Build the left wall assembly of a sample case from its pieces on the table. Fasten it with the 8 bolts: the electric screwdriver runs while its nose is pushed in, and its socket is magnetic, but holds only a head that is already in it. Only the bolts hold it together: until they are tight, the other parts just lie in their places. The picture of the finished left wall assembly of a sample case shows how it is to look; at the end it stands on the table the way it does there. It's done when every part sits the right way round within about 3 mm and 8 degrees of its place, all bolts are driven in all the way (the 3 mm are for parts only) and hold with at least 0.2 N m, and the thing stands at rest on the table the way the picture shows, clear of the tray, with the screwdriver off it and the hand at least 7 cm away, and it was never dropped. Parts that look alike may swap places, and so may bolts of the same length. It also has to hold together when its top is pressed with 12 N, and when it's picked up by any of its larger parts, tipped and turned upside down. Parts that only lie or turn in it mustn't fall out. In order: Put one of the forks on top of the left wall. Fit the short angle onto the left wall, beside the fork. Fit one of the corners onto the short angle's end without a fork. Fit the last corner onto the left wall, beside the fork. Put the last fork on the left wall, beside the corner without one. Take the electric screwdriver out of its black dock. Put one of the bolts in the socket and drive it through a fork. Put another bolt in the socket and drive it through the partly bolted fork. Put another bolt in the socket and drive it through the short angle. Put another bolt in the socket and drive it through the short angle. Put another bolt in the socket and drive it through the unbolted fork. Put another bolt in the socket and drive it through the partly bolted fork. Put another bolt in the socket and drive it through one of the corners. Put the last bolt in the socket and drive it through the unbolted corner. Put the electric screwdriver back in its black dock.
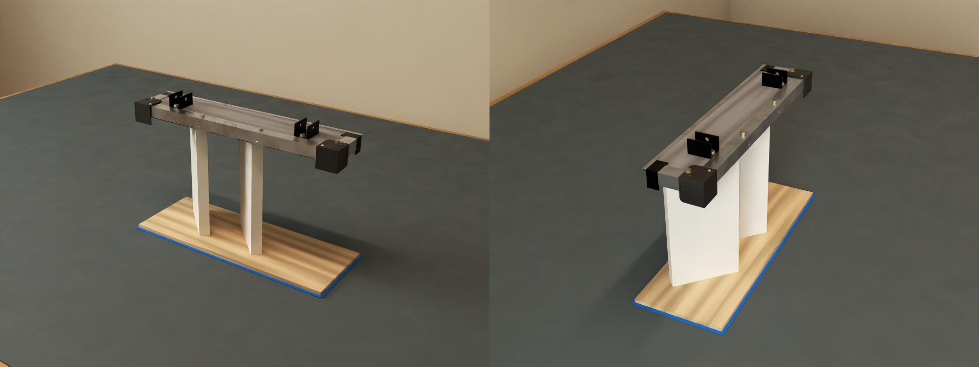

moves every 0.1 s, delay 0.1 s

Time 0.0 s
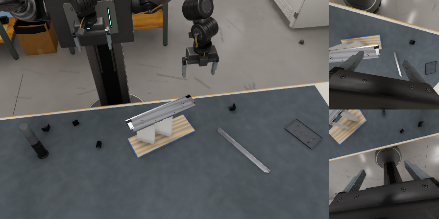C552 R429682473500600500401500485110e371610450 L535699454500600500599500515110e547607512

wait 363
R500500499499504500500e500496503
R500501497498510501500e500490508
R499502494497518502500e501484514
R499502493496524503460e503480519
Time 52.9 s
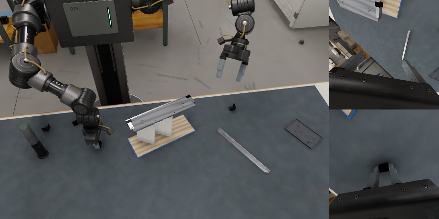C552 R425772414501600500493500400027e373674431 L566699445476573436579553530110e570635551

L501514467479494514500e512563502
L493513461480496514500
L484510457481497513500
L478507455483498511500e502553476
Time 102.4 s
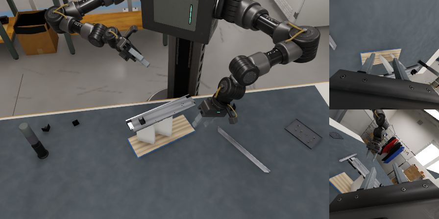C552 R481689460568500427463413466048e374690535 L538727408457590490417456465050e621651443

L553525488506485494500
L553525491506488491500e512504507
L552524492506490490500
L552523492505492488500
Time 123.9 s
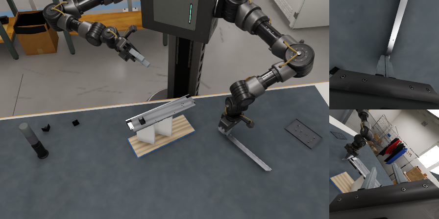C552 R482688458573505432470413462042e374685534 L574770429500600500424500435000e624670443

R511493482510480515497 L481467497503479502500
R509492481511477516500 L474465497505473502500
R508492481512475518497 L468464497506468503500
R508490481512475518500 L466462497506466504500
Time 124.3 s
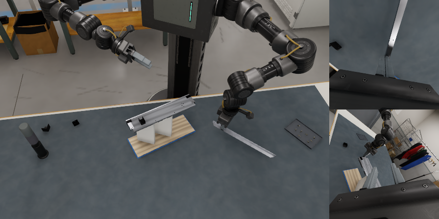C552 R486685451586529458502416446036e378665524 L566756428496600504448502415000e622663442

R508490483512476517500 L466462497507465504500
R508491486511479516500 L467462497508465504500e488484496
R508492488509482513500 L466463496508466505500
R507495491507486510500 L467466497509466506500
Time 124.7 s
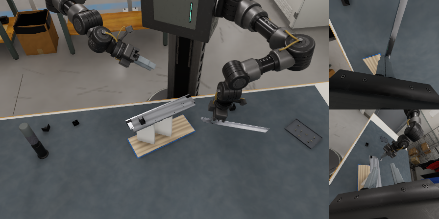C552 R490681444584553492539430440036e393646508 L552741426486599510495509401000e617657440

R509499494505490507500 L467467496510466506500
R512505497503494505500 L469469496510467506500
R514509499502496503500 L469469495511467507500e498494500
R514510501e510500493 L469470495512467508500
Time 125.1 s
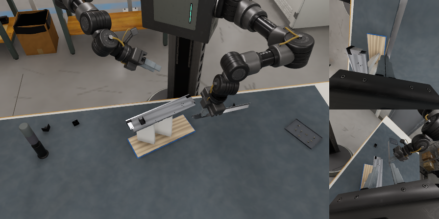C552 R494681442579561507553438442036e407637500 L539727425472595513539524411000e614654439

R510507502 L467470495514468507500
L464470496516470506500
L461470496520473505500
L460470494524476503500
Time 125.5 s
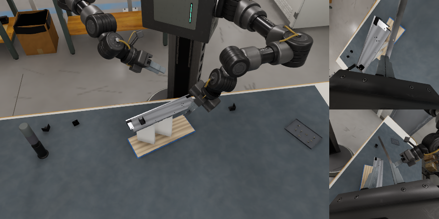C552 R497684442579561508554439442036e410638498 L525715423457589517570544443000e611652438

L457473495529481501500
L455476498532487500500
L457479499531491500500
L462481499527494500500e444492495
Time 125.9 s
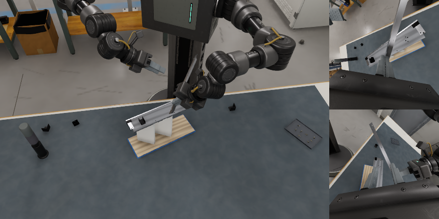C552 R497684442579561508554439442036e410638498 L507704421450576540578560484000e595652434

L469487500521496500500
L475491502516497500500e463495501
L482500506510498500500
L488505508
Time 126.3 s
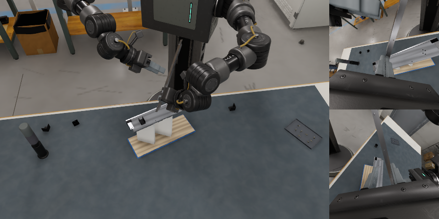C552 R497684442579561508554439442036e410638498 L495699421447563557579561506000e575649432

L493506507
hold
L500500501500500500500
hold
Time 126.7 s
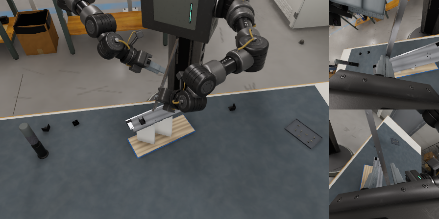C552 R497684442579561508554439442036e410638498 L493701423447562558579561507000e574652432

hold
hold
hold
hold
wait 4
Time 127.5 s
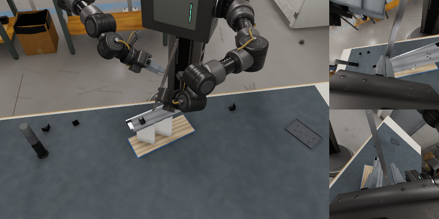C552 R497684442579561508554439442036e410638498 L493701423447562558579561507000e573652432

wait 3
R504504501
R509509502499500500500
R513512503
R512511503
R509508502
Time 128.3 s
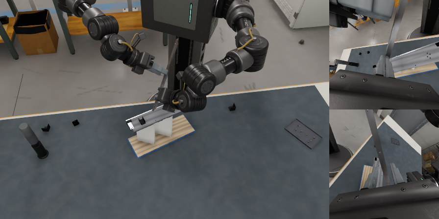C552 R500687443579561508554438442036e411640497 L493701423447562558579561507000e574652432

hold
hold
R500499501500500499497
hold
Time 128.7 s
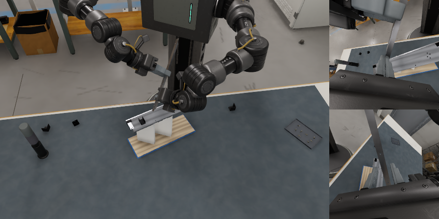C552 R502689443579561508554438442036e411641496 L493701423447562558579561507000e573652432

R500500500
R500500500500500500497
hold
R500500500500500500497
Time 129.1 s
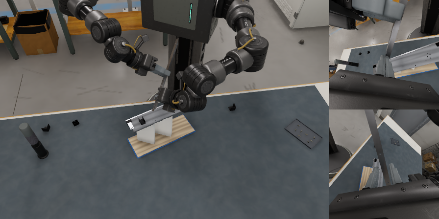C552 R502689443579561508553438442030e411641496 L493701423447562558579561507000e573652432

hold
R500500500500500500497
hold
R500500501500500500497
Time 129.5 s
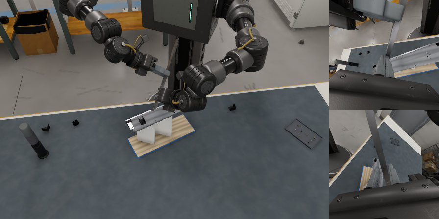C552 R502689443579561508553438442024e411642496 L493701423447562558579561507000e573652432

hold
R500499500500500500497
hold
R500500500500500500497
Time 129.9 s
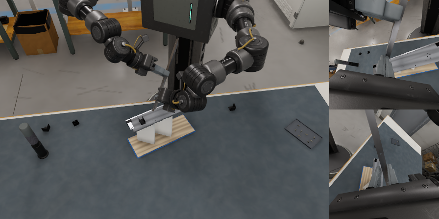C552 R502689443579561508553438442018e411642496 L493701423447562558579561507000e573652432

hold
R500500501500500500497
hold
R500500500500500500497
hold
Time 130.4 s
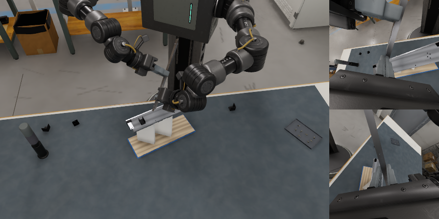C552 R502689443579560508553438442014e411642496 L493701423447562558579561507000e574652432

hold
R500500501500500500497
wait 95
L500500500500500500524
hold
hold
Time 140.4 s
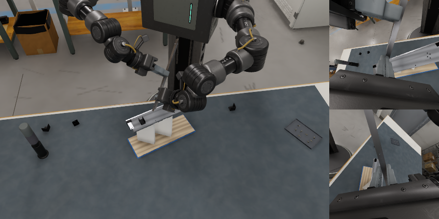C552 R502689443579560508553438442014e411642496 L493701423447562558579561507000e574652432

hold
hold
hold
R498498500 L503496497
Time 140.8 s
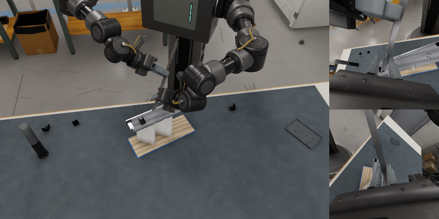C552 R502689443579560508553438442014e411642496 L493701423447562558579561507024e573652432

R494495499 L508491492
R491493499 L511484488500502502500
R490492500 L513476487499505504500
R492494500 L513474489498507505500
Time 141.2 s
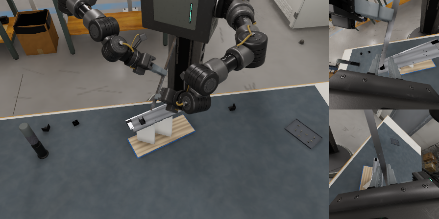C552 R500687443579560508553438442014e410641497 L496697420447561559578563506024e572648433

L511476493497507505500
L507484500497507502500
L504492508497506498500
L504498514498503495500
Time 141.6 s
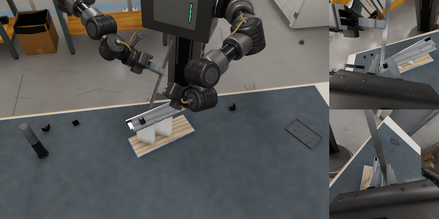C552 R498686443579560508553438442014e409640498 L500688418450561562575566496024e568638436

L508499515499499494500e521497499
L514497513502494496500
L519495509505489499500
L517495504505489500500e544518496
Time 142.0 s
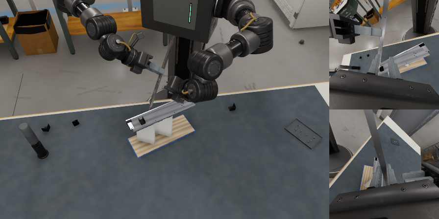C552 R498686443579560508553438442014e409640498 L503687424452564560579561499024e575637436

L510497501
R499499501 L501498501
hold
hold
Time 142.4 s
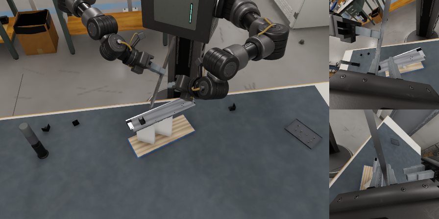C552 R499686443579561508553438442014e409640498 L507686424447562558579561507024e587641435

hold
B500500501
R503500499 L504500500500499500500 B500500509
R508500498500498500500 L510500499500498500500 B500500522
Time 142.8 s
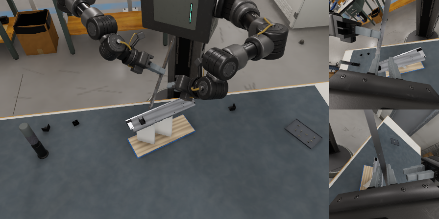C552 R499686443579561508553438442014e409640498 L507686424447562558579561507024e587641435

R519500497500496501500 L522500498500496500500 B500500537
R529500496500494501500 L532500497500494501500 B500500550
R532500497500494501500 L536500499500494501500 B500500560
R528500500500494500500 L532499502500494500500 B500500569
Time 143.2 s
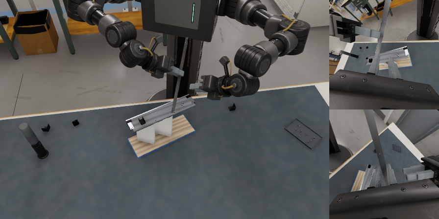C552 R521686440576561522563438453014e423639484 L533687423437562547576561522024e608643443

R520499502499496500500 L523499504500495500500 B500500573
R512499503499497500500 L514499505500497500500 B500500574
R507499503 L507499504500498500500 B500500574
R503500501 B500500570
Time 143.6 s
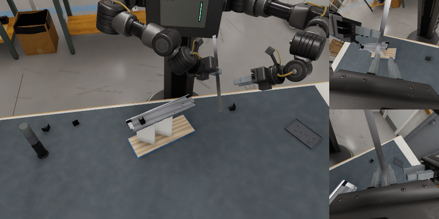C552 R556686444567561542574438472014e453639464 L572686431426561529567561541024e643646469

R497500499500501499500 L497500499500501500500 B500500563
R489500497500502499500 L489500495500503500500 B500500553
R482499494500504500500 L480499492500504499500 B500500540
R477499491500505500500 L474499489500505499500 B500500526
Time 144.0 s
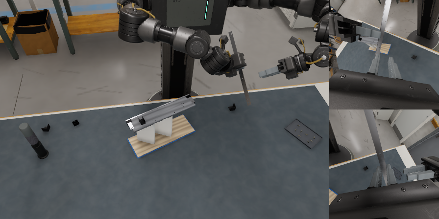C552 R576686451560561552577438484014e472639452 L594686441422561516559562552024e658646493

R473499489501506500500 L470499486500506500500e473490478 B500500512
R473500489501506500500e468499498 L471501485500506500500
R476500491500505500500 L475500487500505500500
R484499495500503500500 L483499492500504500500
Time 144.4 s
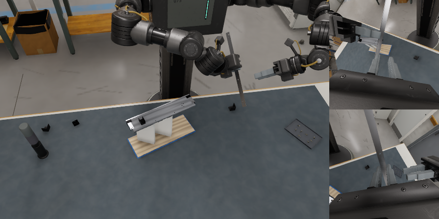C552 R569686449562561549576438480014e467639448 L587686437424561520562561549024e652643490

R493500498500502500500 L492500497
L498500500
hold
hold
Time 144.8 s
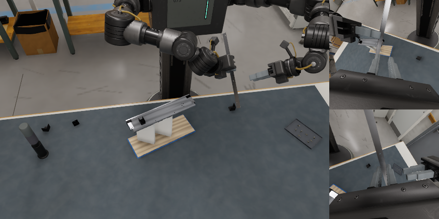C552 R566686448564561547575438478014e462639448 L583686436424561522563561547024e646641486

hold
hold
hold
hold
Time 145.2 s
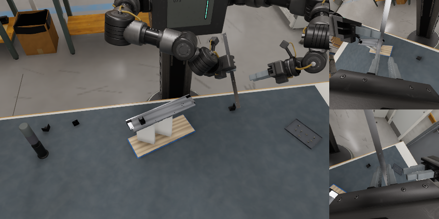C552 R566686448564561547575438478014e462639448 L583686436424561522563561547024e646641486

hold
hold
hold
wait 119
R495502498498496500500
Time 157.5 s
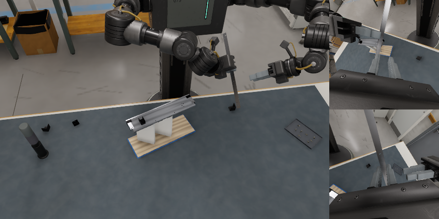C552 R566686448564561547575438478014e462639448 L583686436424561522563561547024e646641486

R489506495494490500500
R483510492490483499500
R478514490488478499500
R473517486486473500500
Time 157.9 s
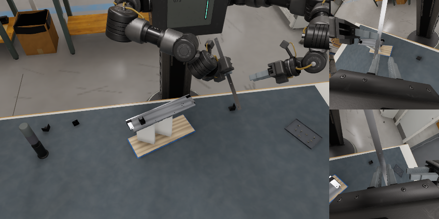C552 R561689445556565551577436497014e464636449 L583686436424561522563561547024e646641486

R468519483484470500500
R465521481483468499500
R463523480484467498500
R460525479484466498500
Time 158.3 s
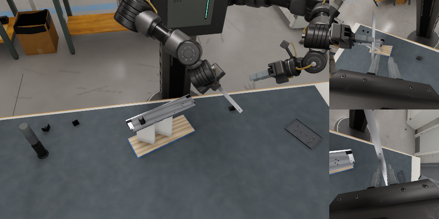C552 R548697438534576555567439543014e473628453 L583686436424561522563561547024e646641486

R457527478485466498500
R459525478487469498500
R464523479489472498500
R467521480490473498500e523517498
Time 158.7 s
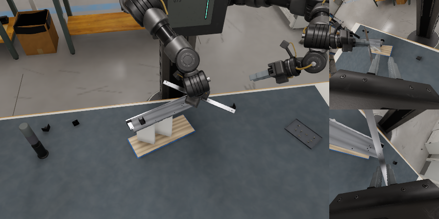C552 R532707429513586550537449578014e482624456 L583686436424561522563561547024e646641486

R470518482491473498500e525525496
R471516484492473498500e523527496
R474513484492474498500e522528497
R477508485493475499500e519526497
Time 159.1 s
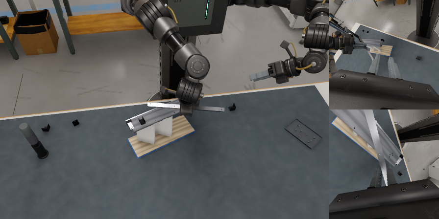C552 R520714421500591541503459591014e490632455 L584686436424561522563561547024e646641486

R480504486493477499500e509514498
R480503486494476499500e494496499
R480505486494477498500
R482505489494480498500
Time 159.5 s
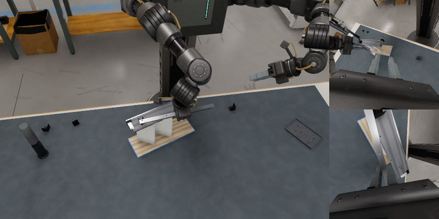C552 R511716415491595530470468590014e493638454 L584686436424561522563561547024e646641486

R486508494495485498500
R490511499497490499500
R494515503
R497512504
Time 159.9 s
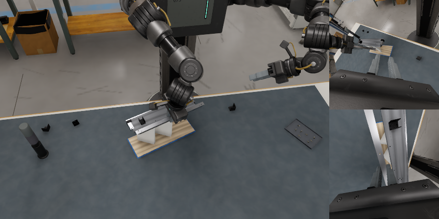C552 R506720413488597523453474584014e485634452 L583686436424561522563561547024e647641486

R499505502
hold
hold
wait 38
R498501503
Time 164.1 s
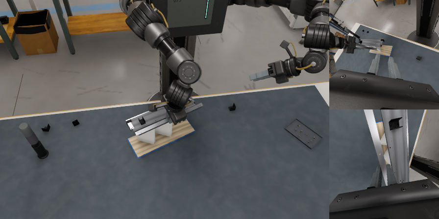C552 R506722413488597523453474584014e483635452 L583686436424561522563561547024e647641486

R496502506
R494502509
R493502510
R494502510
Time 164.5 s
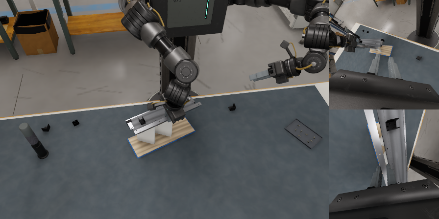C552 R504723416488597523453474584014e479634451 L583686436424561522563561547024e647641486

R495502509
R496504508
R497507506
R498510505
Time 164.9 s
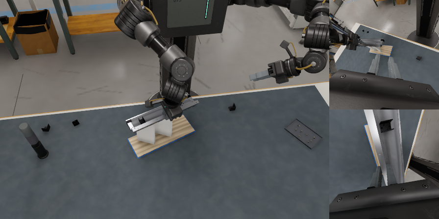C552 R502725419488597522453475585014e474633451 L583686436424561522563561547024e647641486

R498510504
R498507503
hold
hold
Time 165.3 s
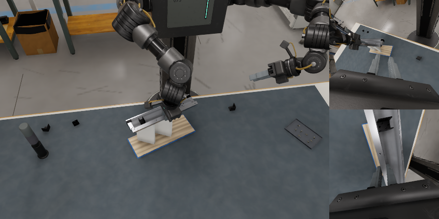C552 R501728421488597523453474584014e472635450 L583686436424561522563561547024e647641486

R500500500
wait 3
R500501501
hold
R499502501
hold
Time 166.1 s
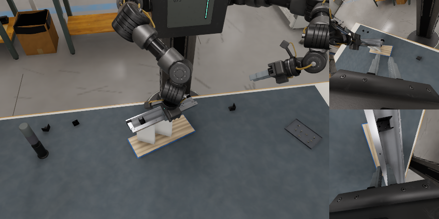C552 R501728421488597523453474584014e471635450 L583686436424561522563561547024e647641486

R500502501
R500502501
hold
hold
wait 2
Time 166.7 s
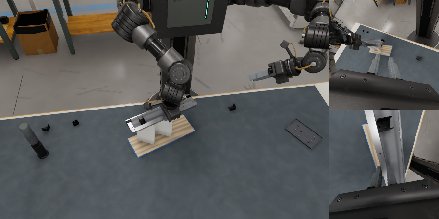C552 R501729421488597523453474585014e471635450 L583686436424561522563561547024e647641486

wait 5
R500501501500500500508
hold
hold
hold
hold
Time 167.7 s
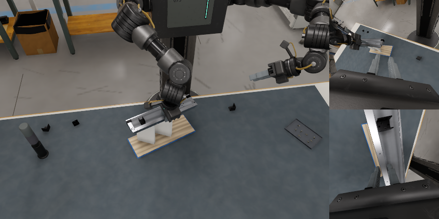C552 R501729421488597522453474585022e471635450 L583686436424561522563561547024e647641486

R500499501
R499499501
R499499502
R499499502
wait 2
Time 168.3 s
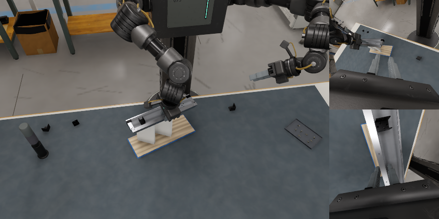C552 R501729422488597523453474585022e470635450 L583686436424561522563561547024e647641486

hold
hold
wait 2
R500500501
R499500501
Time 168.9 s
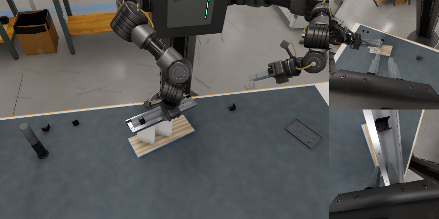C552 R501729422488597523453474585022e470635450 L583686436424561522563561547024e647641486

R499500501
R499500501
hold
hold
hold
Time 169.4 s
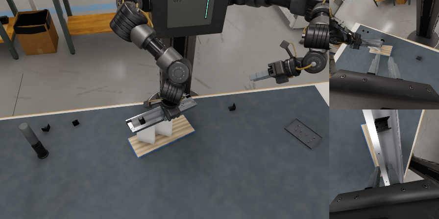C552 R500729422488597522453475585023e470635450 L583686436424561522563561547024e647641486

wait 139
R500500499
R501499498
R502498498
R502494497
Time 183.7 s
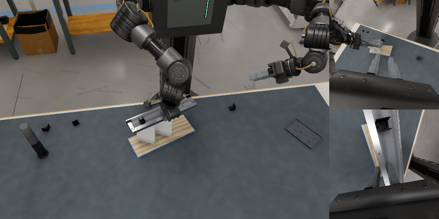C552 R500729422488597522453474585022e470635450 L583686436424561522563561547024e647641486

R502487496
R501481495500502500500
R499479496500505500500
R494483499500509500500
